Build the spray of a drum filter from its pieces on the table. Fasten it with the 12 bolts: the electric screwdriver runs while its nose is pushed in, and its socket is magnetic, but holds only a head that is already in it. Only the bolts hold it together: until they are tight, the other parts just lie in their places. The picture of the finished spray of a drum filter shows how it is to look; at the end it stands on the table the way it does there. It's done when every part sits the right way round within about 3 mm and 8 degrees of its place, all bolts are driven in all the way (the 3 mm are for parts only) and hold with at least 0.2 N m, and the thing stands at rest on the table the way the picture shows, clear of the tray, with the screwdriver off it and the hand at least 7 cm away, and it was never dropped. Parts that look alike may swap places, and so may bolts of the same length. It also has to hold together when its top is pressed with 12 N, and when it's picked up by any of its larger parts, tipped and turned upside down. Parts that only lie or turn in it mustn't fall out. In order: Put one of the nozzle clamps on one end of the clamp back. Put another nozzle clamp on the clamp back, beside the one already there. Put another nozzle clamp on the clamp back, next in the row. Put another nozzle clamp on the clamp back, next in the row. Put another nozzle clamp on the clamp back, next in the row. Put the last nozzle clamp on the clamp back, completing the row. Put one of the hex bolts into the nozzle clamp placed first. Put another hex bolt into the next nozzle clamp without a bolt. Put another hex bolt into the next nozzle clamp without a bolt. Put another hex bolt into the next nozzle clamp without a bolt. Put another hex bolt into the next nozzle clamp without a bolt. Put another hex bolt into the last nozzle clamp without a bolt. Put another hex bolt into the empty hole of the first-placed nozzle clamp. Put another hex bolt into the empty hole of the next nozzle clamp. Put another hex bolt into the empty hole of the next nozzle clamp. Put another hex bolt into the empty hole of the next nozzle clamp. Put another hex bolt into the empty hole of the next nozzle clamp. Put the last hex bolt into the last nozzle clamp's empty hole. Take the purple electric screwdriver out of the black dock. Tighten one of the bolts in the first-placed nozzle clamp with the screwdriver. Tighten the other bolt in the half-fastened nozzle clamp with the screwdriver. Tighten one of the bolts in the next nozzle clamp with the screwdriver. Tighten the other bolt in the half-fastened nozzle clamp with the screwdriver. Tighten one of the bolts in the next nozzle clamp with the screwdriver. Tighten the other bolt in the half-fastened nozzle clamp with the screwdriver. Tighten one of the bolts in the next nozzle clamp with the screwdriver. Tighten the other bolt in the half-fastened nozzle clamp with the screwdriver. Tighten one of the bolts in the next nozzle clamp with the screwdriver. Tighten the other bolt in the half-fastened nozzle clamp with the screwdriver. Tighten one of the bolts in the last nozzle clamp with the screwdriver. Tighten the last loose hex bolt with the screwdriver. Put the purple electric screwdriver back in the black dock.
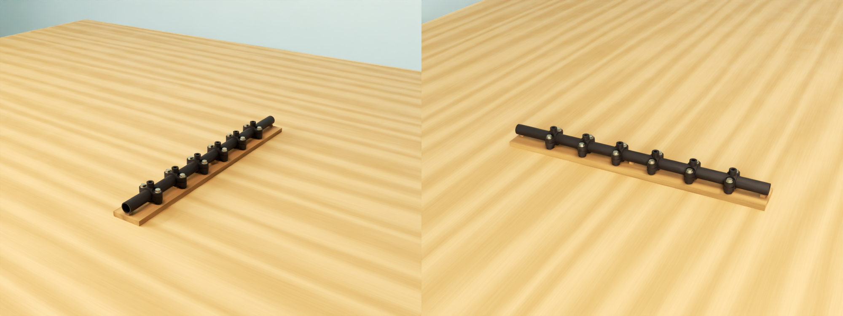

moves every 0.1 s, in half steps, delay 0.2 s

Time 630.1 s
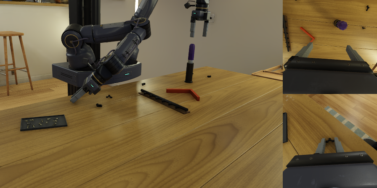C518 R434600523427568490487501599029e503527594 L580535614499600500568501573110e526465671

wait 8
R497500500500500500514
R497500500500500500511
hold
hold
hold
R500496500e502506503
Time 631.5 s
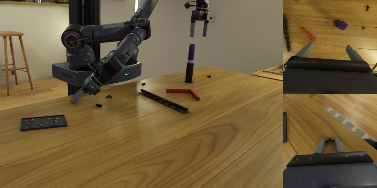C518 R434600523427568490487501599040e503527594 L580535614499600500568501573110e526465671

R503490500
R503486500501500494500
R503482500502500483500
R503480500503500475500
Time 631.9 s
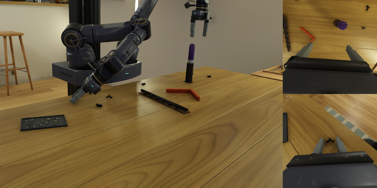C518 R435599523427568490487501599040e503526594 L580535614499600500568501573110e526464671

R498484501504500469500
R496488501504500464500
R496488501504498464500e451406457
R496488501504498464500
